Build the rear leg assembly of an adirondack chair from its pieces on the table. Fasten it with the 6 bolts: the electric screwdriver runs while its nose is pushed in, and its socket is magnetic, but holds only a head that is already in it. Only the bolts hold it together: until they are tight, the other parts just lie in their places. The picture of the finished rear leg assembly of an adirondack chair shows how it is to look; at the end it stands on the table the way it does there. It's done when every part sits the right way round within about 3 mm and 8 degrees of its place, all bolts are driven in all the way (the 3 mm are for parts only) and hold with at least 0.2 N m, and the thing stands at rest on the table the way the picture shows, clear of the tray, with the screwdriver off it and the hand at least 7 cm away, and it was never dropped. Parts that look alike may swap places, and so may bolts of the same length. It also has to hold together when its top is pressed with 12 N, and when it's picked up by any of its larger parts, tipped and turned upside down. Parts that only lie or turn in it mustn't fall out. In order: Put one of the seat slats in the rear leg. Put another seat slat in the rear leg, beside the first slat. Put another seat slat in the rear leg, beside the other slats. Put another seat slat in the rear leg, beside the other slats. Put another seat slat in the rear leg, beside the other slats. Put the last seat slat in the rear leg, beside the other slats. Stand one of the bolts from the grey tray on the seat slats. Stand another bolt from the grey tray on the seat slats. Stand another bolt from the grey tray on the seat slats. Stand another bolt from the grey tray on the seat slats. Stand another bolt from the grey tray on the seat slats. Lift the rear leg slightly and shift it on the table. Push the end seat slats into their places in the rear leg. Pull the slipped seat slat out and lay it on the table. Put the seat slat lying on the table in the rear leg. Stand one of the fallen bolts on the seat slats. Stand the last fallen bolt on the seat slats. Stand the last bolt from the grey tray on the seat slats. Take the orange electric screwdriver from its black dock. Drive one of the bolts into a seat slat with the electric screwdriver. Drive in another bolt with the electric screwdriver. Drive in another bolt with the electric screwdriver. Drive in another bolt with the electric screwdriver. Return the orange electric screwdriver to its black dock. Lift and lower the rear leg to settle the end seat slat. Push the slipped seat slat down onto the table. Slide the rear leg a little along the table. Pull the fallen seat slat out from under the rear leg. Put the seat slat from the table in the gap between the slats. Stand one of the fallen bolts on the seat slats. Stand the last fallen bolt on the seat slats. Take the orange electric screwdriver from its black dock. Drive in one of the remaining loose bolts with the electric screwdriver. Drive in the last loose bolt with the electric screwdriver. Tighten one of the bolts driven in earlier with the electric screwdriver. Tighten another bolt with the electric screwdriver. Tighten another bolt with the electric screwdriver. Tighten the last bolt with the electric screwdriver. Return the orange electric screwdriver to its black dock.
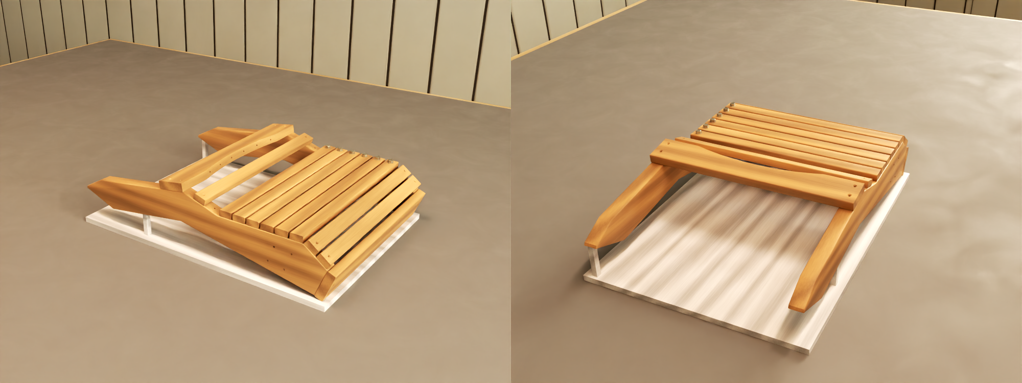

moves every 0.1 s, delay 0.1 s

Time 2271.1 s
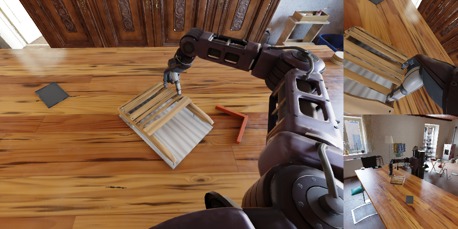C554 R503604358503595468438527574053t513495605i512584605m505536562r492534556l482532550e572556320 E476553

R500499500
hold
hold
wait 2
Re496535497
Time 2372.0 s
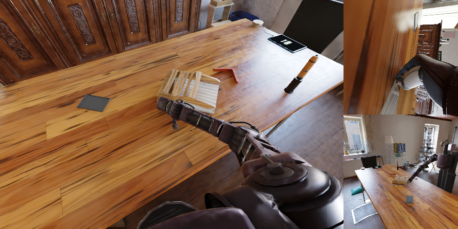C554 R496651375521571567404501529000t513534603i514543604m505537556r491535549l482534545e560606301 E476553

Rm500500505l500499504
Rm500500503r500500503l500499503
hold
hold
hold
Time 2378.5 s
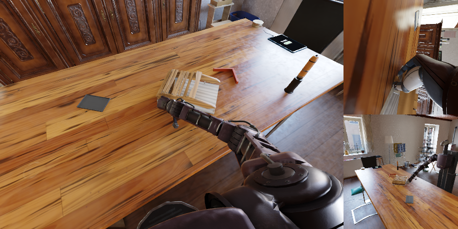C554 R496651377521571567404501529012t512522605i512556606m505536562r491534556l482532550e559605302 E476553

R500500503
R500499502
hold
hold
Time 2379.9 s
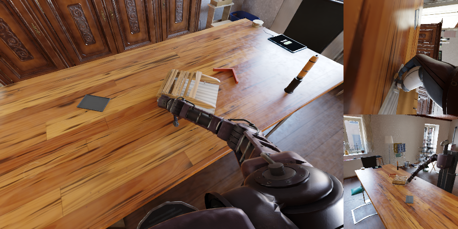C554 R497651379521571567404501529000t513530603i514548604m505537558r491534552l482533547e558605303 E476553

Rt501504500i501496499r500500498
Rt501504499m500500497r500500498l500501498
Rt501504499r500501498l500501498
Rt500504499i500497499r500501498
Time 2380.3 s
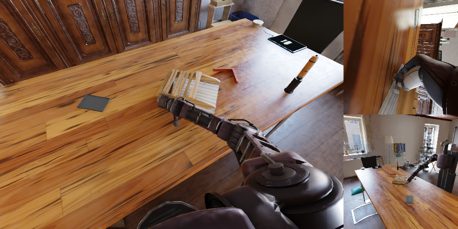C554 R497651379521571567404501529000t513532603i514546604m505537555r491534550l482533545e558605303 E476553

Rm500501499r500501498l500501498
Rm500501499r500501498
hold
Rt501503499r500501499l500501499
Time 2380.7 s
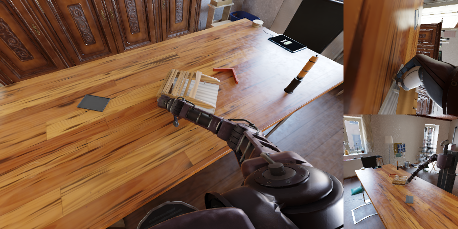C554 R497651379521571567404501529000t513533603i514546604m506537553r491536547l482534543e558605303 E476553

hold
hold
hold
hold
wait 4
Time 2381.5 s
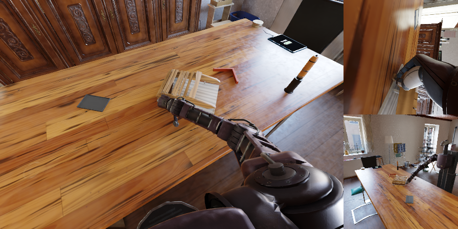C554 R497651379521571567404501529000t513533603i514545604m506538553r491536547l482535542e558605303 E476553

hold
Rt501504499i501496499
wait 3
Rt501502499i500498499
Rt501501500r500500501l500499501
Ri500499500m500500501r500499501
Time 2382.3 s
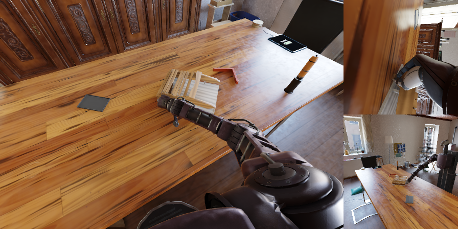C554 R497651379521571567404501529000t513533603i514545604m506538553r491536547l482535542e558605303 E476553

Rm500500502r500499502l500499502
Rt500502499i500498499
Rt500502500i500498500
Rt500501500i500499500
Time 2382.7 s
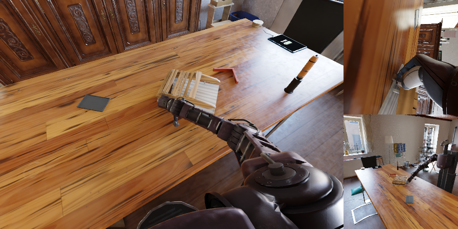C554 R497651379521571567404501529000t513533603i514545604m506538555r491535549l482534544e558605303 E476553

Rt501500500i500501500m500499501r500500501l500500501
Rt500497500i499504500m500499503r500499503l500499503
Rt500493501i499507501m500499506r500499505l500499504
Rt500492501i499508501m500500506l500499505
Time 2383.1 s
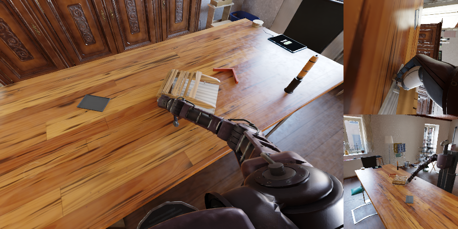C554 R497651379521571567404501529000t512532603i514547604m506537557r491535551l482534546e558605303 E476553

Rt500493502r500499504
Rt501495501
Rt501494500i500505500
hold
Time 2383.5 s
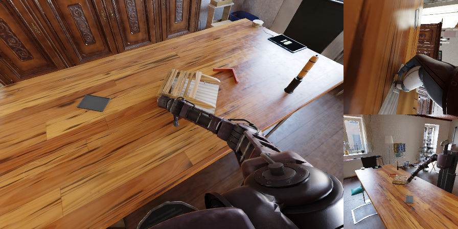C554 R497651379521571567404501529009t512524605i513554605m506537562r491533555l482533550e558605303 E476553

Rt500497500
Rt500499500
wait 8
R499499498
R499498496
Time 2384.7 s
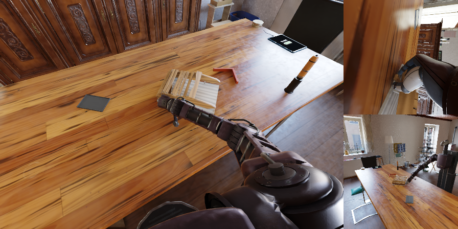C554 R497651379521571567404501529014t513521604i513558605m506537562r491533555l482533550e558605303 E476553

R498497494
R498496492
R497494491
R497492490
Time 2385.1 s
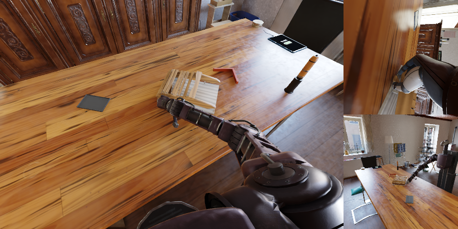C554 R496650377521571567404501529014t513521604i513558605m506537562r491533555l482533550e559605302 E476553

R497490490
R497489489
R497491491
R498494494
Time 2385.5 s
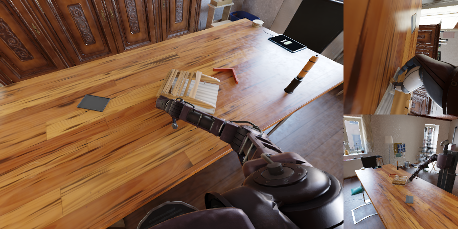C554 R495647373521571567404501529014t513521604i513558605m506537562r491533555l482533550e561605301 E476553

R499497497
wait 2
R499499499
hold
Ri500501500
Rt499495501i499507501
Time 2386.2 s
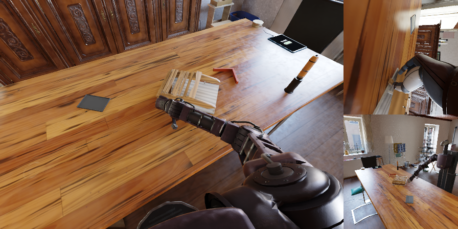C554 R495645372521571567404501529014t513521604i513558605m506537562r491533555l482533550e561605301 E476553

Rt499484502i499518502
Rt500474500i500526499
Rt501474498i501524497
hold
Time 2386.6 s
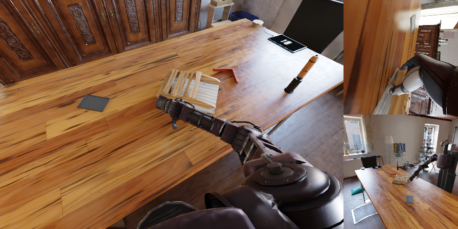C554 R495645372521571567404501529043t512502606i512579606m506537562r491533555l482533550e561605301 E476553

hold
Rt500497499
hold
Rt500505501i500496501
R500501500498500501500t500510499i499488497
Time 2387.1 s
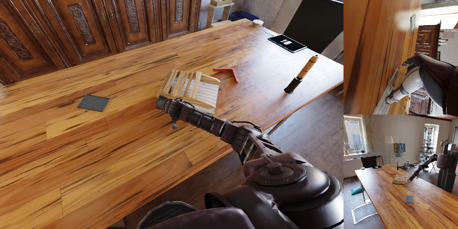C554 R495645372521571567404501529061t513490603i513589604m506537562r491533555l482533550e561605301 E476553

R501502501495499502500t500514494i500483490
R502503502490499504500t500513488i500485487
R502504504486498506500t500511488i501490490
R501505505483498508500t500510492i501490496
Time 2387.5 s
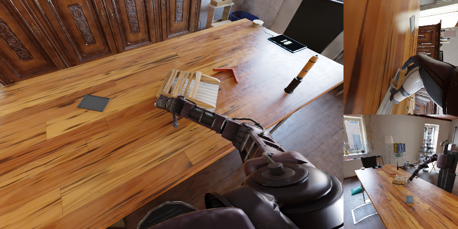C554 R495647373518578561404500528035t513506596i513570594m506537562r491533555l482533550e562603303 E476553

R501505506483498508500t500511496i501490499
R501503504486499507500t501509499i501495500
R501501502491499505500t501504499i501495500
R500500500
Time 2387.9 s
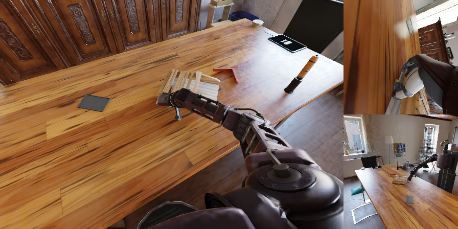C554 R496649374509590544404496527019t514518591i514560592m506537562r491533555l482533550e562598308 E476553

R500500499498500501500i500497500
Rt500501500
Rt500503500
Rt500504500
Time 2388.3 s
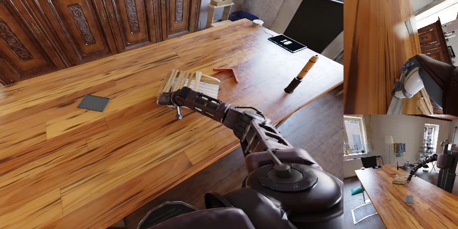C554 R496649375507591541404496527016t514518590i514557592m506537562r491533555l482533550e562597309 E476553

Ri501496498l500500499
Rt500506498i501492497m500500498r500500498l500500498
Rt501510496i502489495m500500497
Rt500500501i499503501m500500501r500501500l500500501
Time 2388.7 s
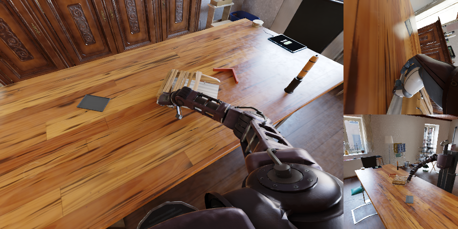C554 R496649375507591541404496527009t514523590i515552590m506537561r491533555l482533549e562597309 E476553

Rt500497502r500500501
Rm500500502
hold
hold
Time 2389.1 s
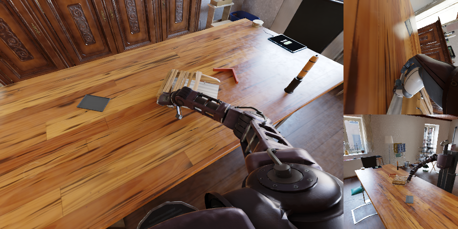C554 R496649375507591541404496527012t514522591i514557591m506537562r491534555l482533550e562597309 E476553

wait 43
R499500500501500499500
R499500500504500499500
R499502500507500498500
R500504501512500496500
R500506502515500495500
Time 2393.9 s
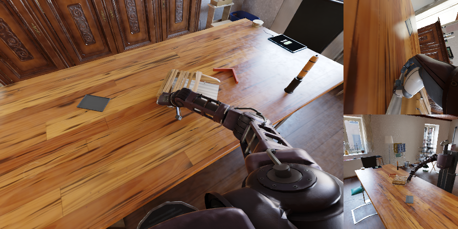C554 R496650375508589545404496526012t514522591i514557591m506537562r491534555l482533550e562598308 E476553

R500506502517500495500
R500506502516500495500
R500505502512500496500
R500505503508500498500
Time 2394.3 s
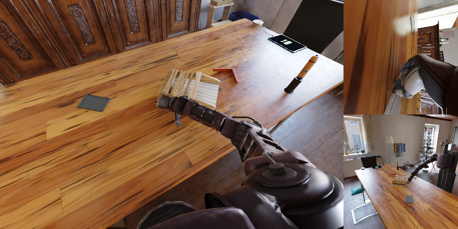C554 R496652377514577562403496526012t514522591i514557591m506537562r491534555l482533550e561603303 E476553

R501505503504500499500
R501503504
hold
R499500501
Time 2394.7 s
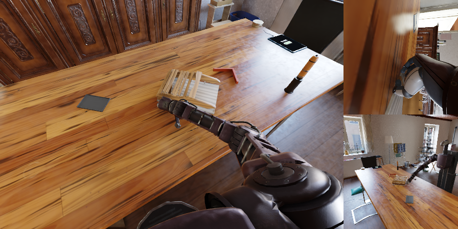C554 R497654378515572567403497525012t514522591i514557591m506537562r491534555l482533550e559606301 E476553

hold
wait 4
R500500500
R500500501
R500500503
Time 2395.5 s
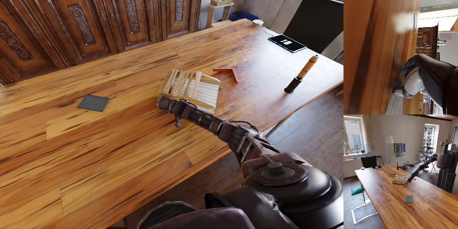C554 R497654379515572567403497525012t514522591i514557591m506537562r491534555l482533550e559606302 E476553

R501500503
R501500503
R501500503
hold
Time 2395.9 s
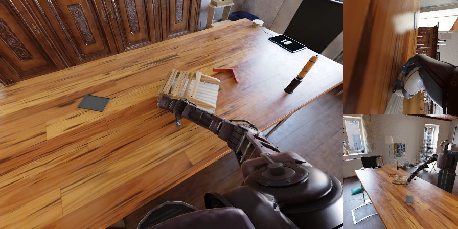C554 R497654380515572567403497525012t514522591i514557591m506537562r491534555l482533550e559605302 E476553

R500499502
hold
hold
hold
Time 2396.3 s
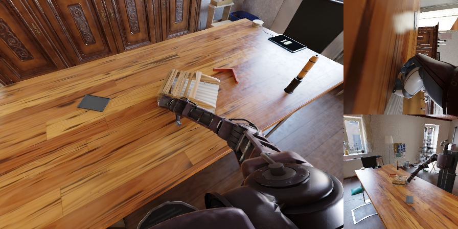C554 R497654381515572567403497525012t514522591i514557591m506537562r491534555l482533550e558604303 E476553

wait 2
Rt500503500i500497501
Rt500503499i500498500l500500499
Rt501506498i501495498m500500497r500500498l500500498
Rt501505498i501496498l501500498
Rr500500497l501500498
Rm500500497l501500498
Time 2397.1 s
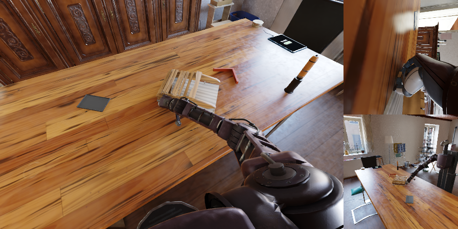C554 R497654381515572567403497525005t515527589i515553590m506537560r491534554l482533549e558604303 E476553

Rt500502499i500497499r500500498
Rm500500497r500500498l500500498
Rt500503499m500500497r500500498l500500498
Ri501497499r500500498
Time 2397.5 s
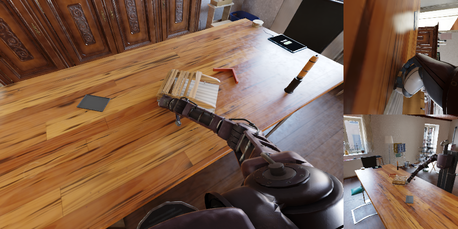C554 R497654381515572567403497525004t515528589i515552590m506537557r491534551l483533547e558604303 E476553

Rm500500498r500501498l500500498
Rm500501498r500501498
Rt500504499i500496499r500501498
Rl500501499
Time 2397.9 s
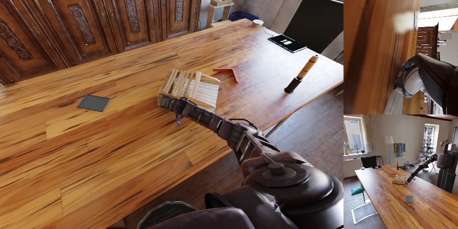C554 R497654381515572567403497525003t515529589i516552590m506537554r491534549l483533544e558604303 E476553

Rr500501499
Rr500501499
Ri501496498r500501499l500501499
hold
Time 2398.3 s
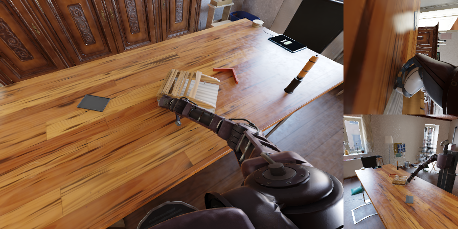C554 R497654381515572567403497525003t515529590i515551591m506538553r491535547l482534543e558604303 E476553

hold
Rt501504499
hold
hold
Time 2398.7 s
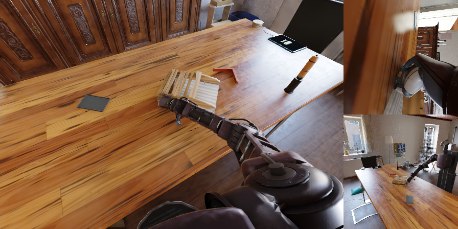C554 R497654381515572567403497525003t515529590i515551591m506538553r491536547l482535543e558604303 E476553

hold
Ri500496499
Rt500504499
Rt500503499i500497499r500500501l500500501
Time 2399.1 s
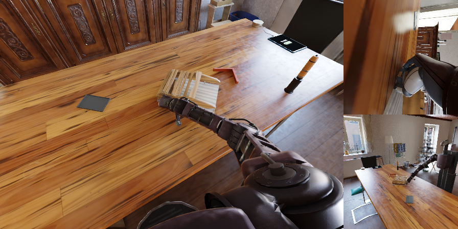C554 R497654381515572567403497525003t515529590i515551591m506538553r491536547l482535543e558604303 E476553

Rm500500501
Rt500502499i500498499m500499502r500500502l500500502
Rm500499503r500499502l500499502
Rt500501500i500499500m500499503r500499503l500499502
Rm500500503r500499503l500499502
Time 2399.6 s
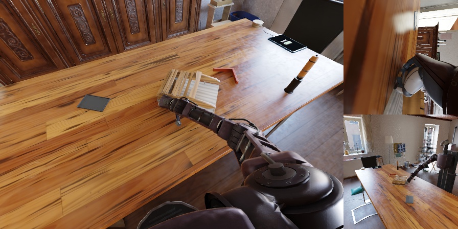C554 R497654381515572567403497525002t515529590i515551591m506537555r491535549l482534545e558604303 E476553

Rm500500503r500499503l500499502
Rl500500502
Rm500500502r500500502l500500502
Rm500500502
hold
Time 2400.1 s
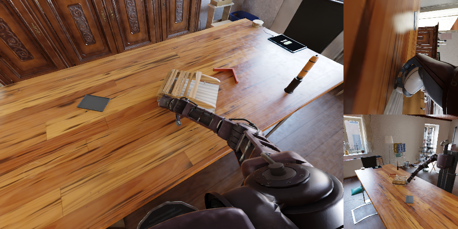C554 R497654381515572567403497525002t515530590i515551592m506537559r491534553l482533548e558604303 E476553

Rr500500501
Rl500500501
hold
Rm500500501
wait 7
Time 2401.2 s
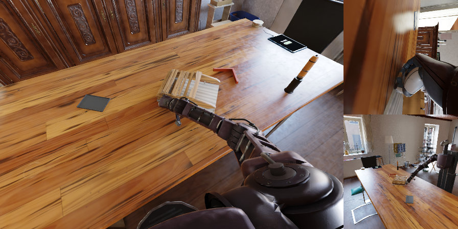C554 R497654381515572567403497525002t515529591i515551592m506537561r492534554l482533549e558604303 E476553

hold
hold
hold
hold
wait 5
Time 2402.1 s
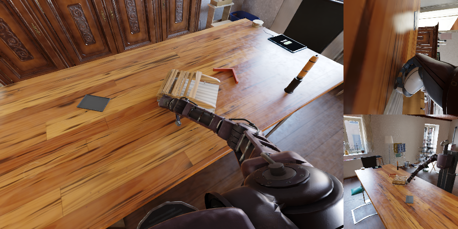C554 R497654381515572567403497525002t515529591i515551592m506537561r492534554l482533549e558604303 E476553

hold
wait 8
Rt500499500
Rt500500499
hold
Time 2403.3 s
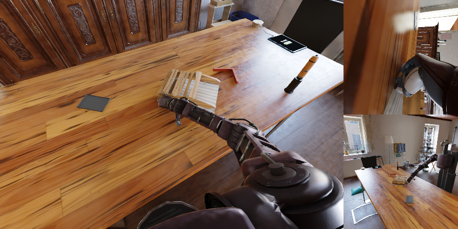C554 R497654381515572567403497525002t515529591i515551592m506537561r492534554l482533549e558604303 E476553

Rt500501500
hold
R499499498
R498500495
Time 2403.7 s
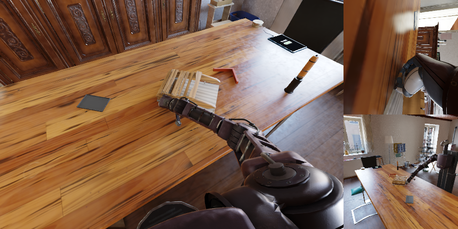C554 R497654381515572567403497525002t515529590i515550591m506537561r492534554l482533549e558604303 E476553

R497500492
R496499489
R496498486
R495498482
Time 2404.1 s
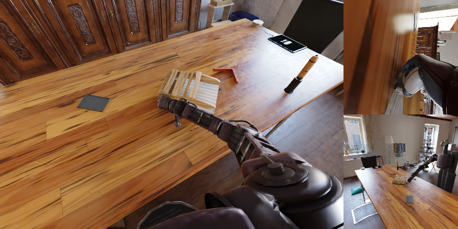C554 R496654379515572567403497525002t515529591i515550592m506537561r492534554l482533549e559606302 E476553

R494498479
R493499477
R492499477
R492500478
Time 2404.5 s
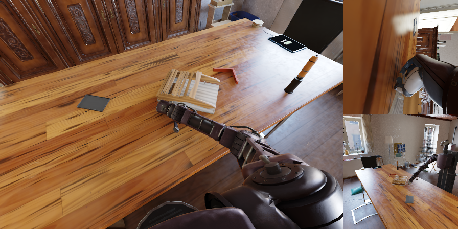C554 R494653372515572567403497525002t515529591i515550592m506537561r492534554l482533549e561608298 E476553

R493500478
R494501477
R494500477
R493501476
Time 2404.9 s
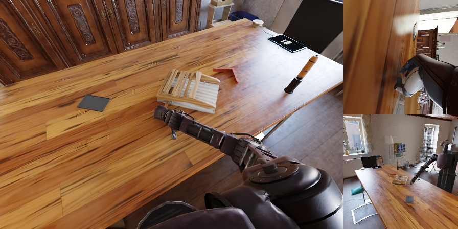C554 R492654363515572567403497525002t515529591i515550592m506537561r492534554l482533549e561612293 E476553

R492501475
R492501475
R492499476t500499500
R492499477i500501500m500500501r500499502l500499501
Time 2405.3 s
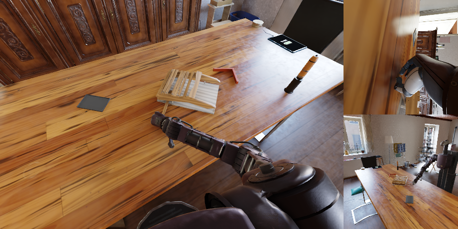C554 R489654354515572567403497525002t515529591i515550591m506537561r492534554l482533549e562615288 E476553

R492499477
R500500502r500500501
hold
hold
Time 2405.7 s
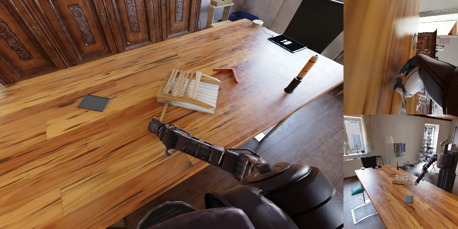C554 R487654347515572567403497525003t514528591i515551591m506537562r492533556l482532550e561617284 E476553

hold
hold
hold
hold
